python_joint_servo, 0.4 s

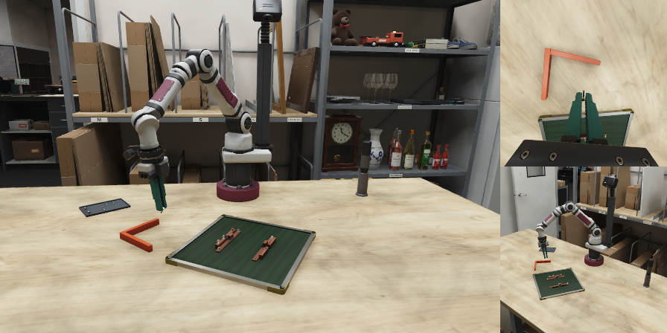R joints 40 40 92 -14 64 -113, 325 -255 851, -7 11 -99, -80 59 12, 6. Camera 1264 -126 1212, -96 13 -25, 13 99 2
arm.servo_j([0.692, 0.702, 1.613, -0.248, 1.114, -1.966])
arm.gripper.move(0.006)

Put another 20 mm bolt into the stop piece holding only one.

arm.servo_j([0.632, 0.678, 1.736, 0.132, 1.062, -2.260])
arm.gripper.move(0.000)
